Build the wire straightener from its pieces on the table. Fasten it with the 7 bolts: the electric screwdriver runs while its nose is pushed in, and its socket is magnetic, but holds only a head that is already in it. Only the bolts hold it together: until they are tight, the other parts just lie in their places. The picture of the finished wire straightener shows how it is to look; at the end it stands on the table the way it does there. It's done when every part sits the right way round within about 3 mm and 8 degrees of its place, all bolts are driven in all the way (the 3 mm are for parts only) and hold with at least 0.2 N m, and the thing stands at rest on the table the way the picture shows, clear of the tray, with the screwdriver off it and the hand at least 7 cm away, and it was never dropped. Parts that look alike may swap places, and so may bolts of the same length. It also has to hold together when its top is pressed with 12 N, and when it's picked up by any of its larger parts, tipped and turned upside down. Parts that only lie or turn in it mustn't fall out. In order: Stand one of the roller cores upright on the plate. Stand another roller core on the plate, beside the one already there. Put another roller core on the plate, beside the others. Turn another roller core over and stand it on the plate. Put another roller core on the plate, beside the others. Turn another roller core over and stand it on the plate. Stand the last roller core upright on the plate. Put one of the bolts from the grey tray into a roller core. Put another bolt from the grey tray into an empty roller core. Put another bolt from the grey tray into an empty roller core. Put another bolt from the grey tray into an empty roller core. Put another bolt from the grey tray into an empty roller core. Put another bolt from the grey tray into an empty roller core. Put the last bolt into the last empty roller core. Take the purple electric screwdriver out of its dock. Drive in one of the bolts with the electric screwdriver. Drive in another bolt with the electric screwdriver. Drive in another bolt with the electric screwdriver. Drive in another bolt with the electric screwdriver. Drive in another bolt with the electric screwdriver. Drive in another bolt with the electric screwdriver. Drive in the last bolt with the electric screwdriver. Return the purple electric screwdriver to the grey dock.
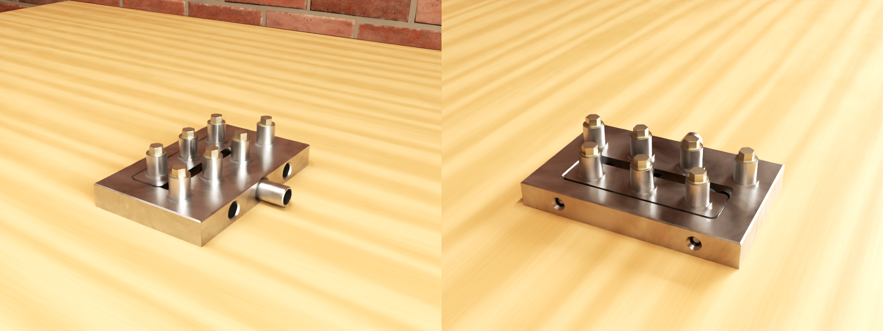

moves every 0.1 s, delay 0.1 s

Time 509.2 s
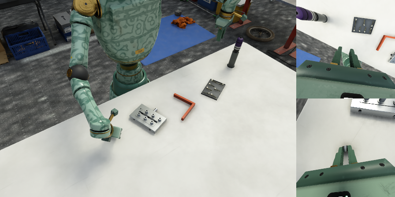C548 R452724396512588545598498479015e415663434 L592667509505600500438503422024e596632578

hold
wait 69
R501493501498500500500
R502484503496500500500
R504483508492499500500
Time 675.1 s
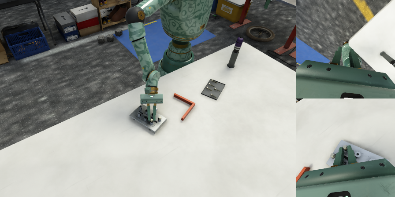C548 R500719410499564423400498499014e479623488 L690667606505600502460503408024e676632674

hold
hold
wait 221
R500500500500500500514
R500500500500500500511
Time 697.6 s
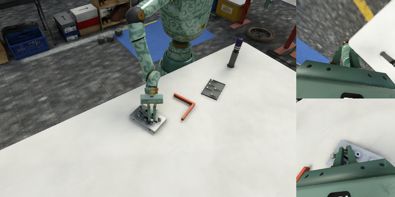C548 R500719410499563423400498499014e479623488 L690667606505600502460503408024e676632674

hold
hold
R499496501
R500488501
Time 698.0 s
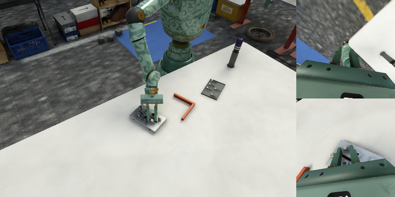C548 R500719410499564423400498499025e479623488 L690667606505600502460503408024e676632674

R505480503501499500500
R516476509502496500500
R527477515502492500500
R536483521503489501500
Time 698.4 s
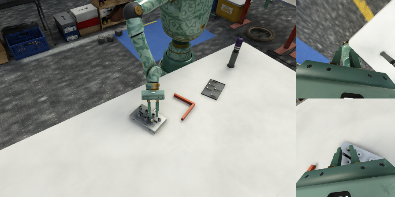C548 R503712412501565424400498496025e476618490 L690667606505600502460503408024e676632674

R541488524503488501500
R543492525503488501500
R543495525503487501500
R543496525502487500500
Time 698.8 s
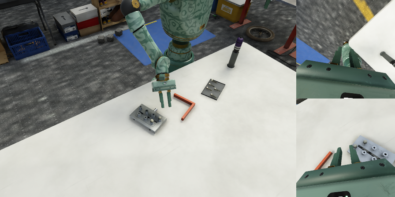C548 R520706423513568428402497479025e474613492 L690667606505600502460503408024e676632674

R544497525502487499500
R544499526502487500500
R544501526501487500500
R543503526500487499500
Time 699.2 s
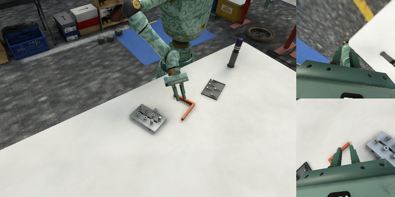C548 R539705434526570434408497460025e476615490 L690667606505600502460503408024e676632674

R543504527500487499500
R543505526500487499500
R542506525499488498500
R542507526498488498500
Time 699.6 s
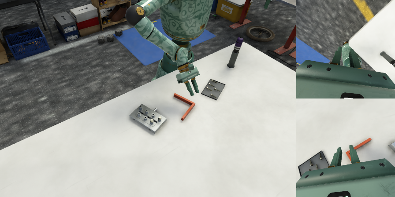C548 R559706446539570440418498443025e480622487 L690667606505600502460503409024e676632674

R542510526498488498500
R541514524498488498500e522523491
R537518522498489498500
R531522518498491498500
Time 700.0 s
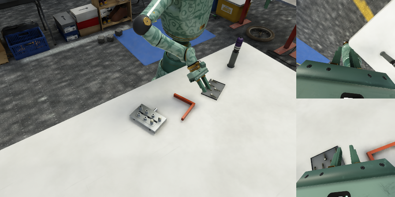C548 R577711457551567447429498429025e489632483 L690667606505600502460503408024e676632674

R520524512499494499500
R509519505
R501512502
R499505501
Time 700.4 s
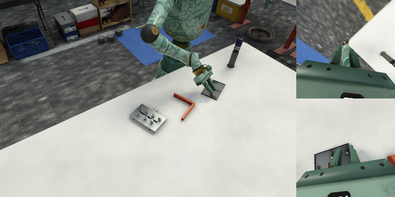C548 R587721462557565450436497423025e496641482 L690667606505600502460503409024e676632674

hold
hold
hold
hold
hold
hold
hold
hold
R500500500
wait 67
R500501500
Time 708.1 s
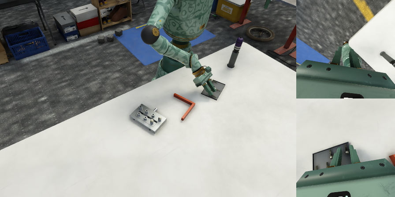C548 R587722462557565451436498423025e497642482 L690667606505600502460503408024e676632674

R500505500500499500500
R500507500
R500507501
R500505501
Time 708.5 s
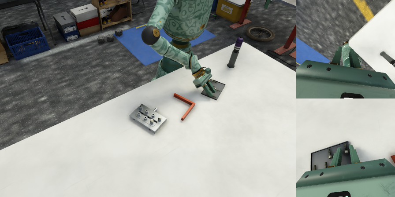C548 R587725462558565451437498422025e497643482 L690667606505600502460503408024e676632674

R500502500
hold
hold
R500500500500500500476
hold
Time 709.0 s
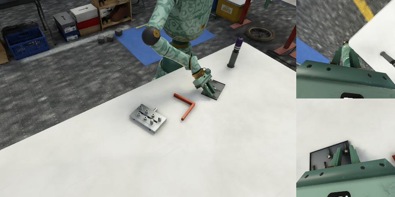C548 R587726462558565451437497422025e498644483 L690667606505600502460503408024e676632674

hold
hold
R500499501
R500495501
R500492500
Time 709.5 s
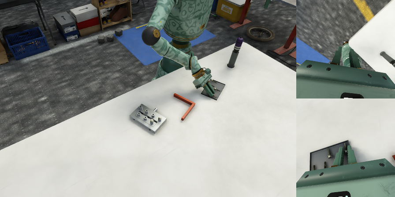C548 R587725462558565451437498422014e498644483 L690667606505600502460503408024e676632674

R500492499
R500493500
hold
hold
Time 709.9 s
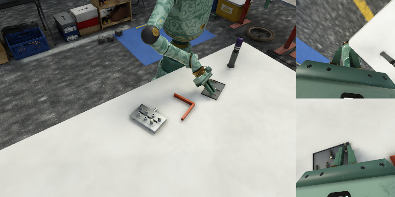C548 R587722462558565451437498422014e497642482 L690667606505600502460503408024e676632674

hold
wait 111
R499496500
R498486500500500501500
R493477497500499504500
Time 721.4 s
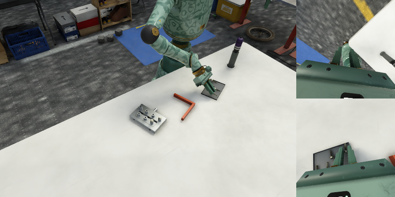C548 R587721462558565451437497422014e496642482 L690667606505600502460503408024e676632674

R483472491501497509500
R474472487501496514500
R470477485501496516500
R468484485502496517500
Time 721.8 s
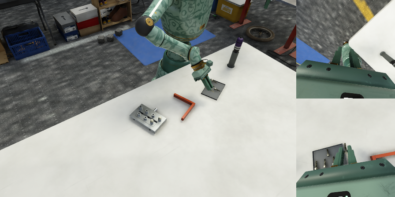C548 R578709458549574454441488420014e490631482 L690667606505600502460503408024e676632674

R467488484502495517500
R467490484502495517500
R467492484502495518500
R467493484503494518500
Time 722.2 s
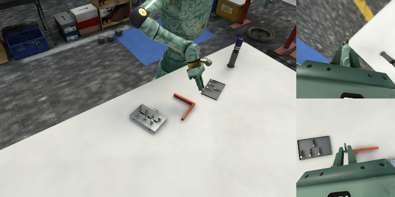C548 R564705451531586459452477415014e484622485 L690667606505600502460503408024e676632674

R467494484504494517500
R467496484504494516500
R467496483504494517500
R468497484504494517500
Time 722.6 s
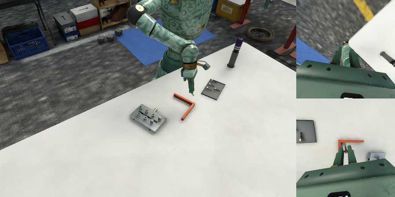C548 R549702444512593466467472410014e481619486 L690667606505600502460503409024e676632674

R469498484505494516500
R469499484505494516500
R468499484505494516500
R467500484506494516500
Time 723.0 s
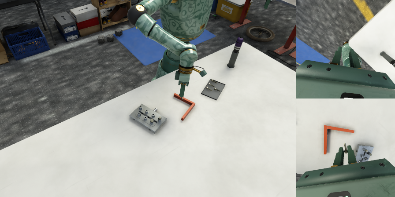C548 R535702438492596474483473405014e482619486 L690667606505600502460503408024e676632674

R468501484506494516500
R468502484506494516500
R468503485507494516500
R467504485507494515500
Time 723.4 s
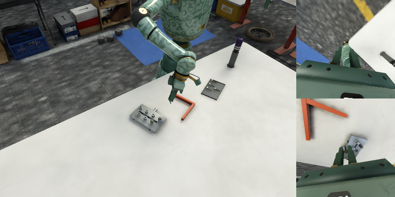C548 R520702431471594482498481402014e485622483 L690667606505600502460503408024e676632674

R467506485507494515500e515506492
R469509485507494515500
R472513486507495513500
R478517490506496510500
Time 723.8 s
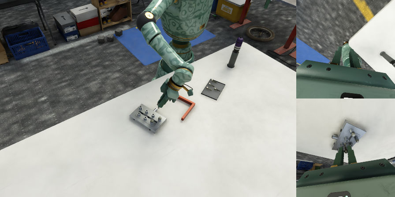C548 R506705424453588490509494401014e492625480 L690667606505600502460503408024e676631674

R488515494
R496510498500499502500
R500506500
R500504500
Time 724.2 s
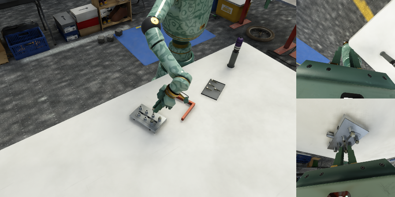C548 R502711422447584493512499401014e497629478 L690667606505600502460503409024e676632674

R500503500
hold
hold
hold
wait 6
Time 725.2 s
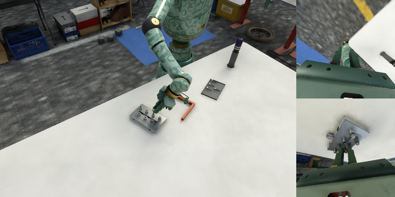C548 R502712422447584492513499401014e498630478 L690667606505600502460503408024e676632674

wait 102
R499500500
R499501500
hold
R500502500
R499503500
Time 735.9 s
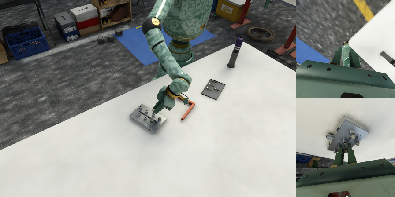C548 R501713422447584492513499401014e498630478 L690667606505600502460503408024e676632674

R499503500
R500504501
R500505501
R500505500
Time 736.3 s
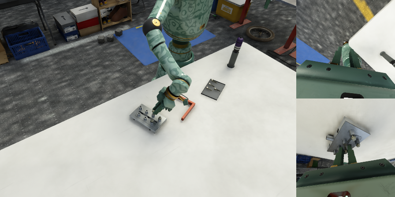C548 R501715422447584492512499401014e499631478 L690667606505600502460503408024e676632674

R501505500
R500505501
R500504501
R500504500
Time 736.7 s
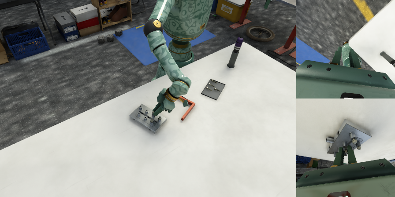C548 R501717422447584492513499401014e500633478 L690667606505600502460503409024e676632674

R500504500
R500503500
R500502500
hold
